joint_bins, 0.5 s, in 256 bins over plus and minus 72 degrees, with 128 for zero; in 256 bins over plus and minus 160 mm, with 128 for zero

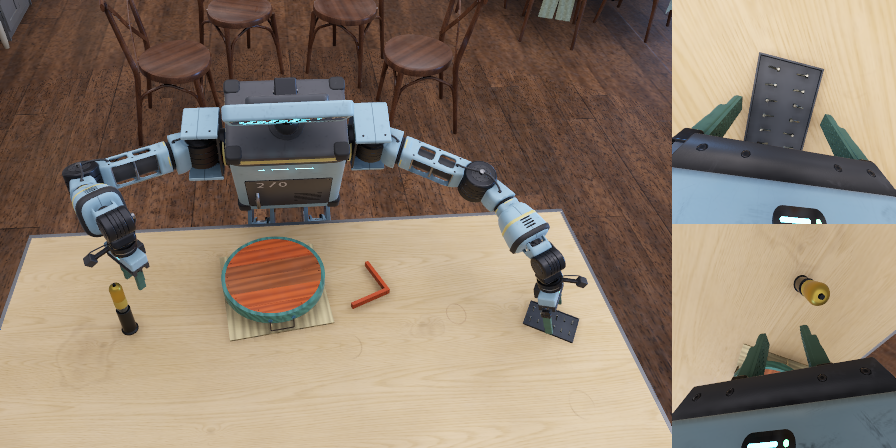R joints 115 71 -70 106 -86 107 -100, 456 -414 247, -1 0 -100, -71 -71 1, 44. L joints 96 68 -84 45 81 -58 -141, 503 759 36, 18 29 -94, 85 -53 0, 110. Torso joints 392. Base. Camera 1505 -17 1495, -70 8 -71, 9 100 3

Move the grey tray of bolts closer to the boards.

128 128 128 128 128 128 128 103 124 124 129 119 131 132 123 255 128 128 128 128
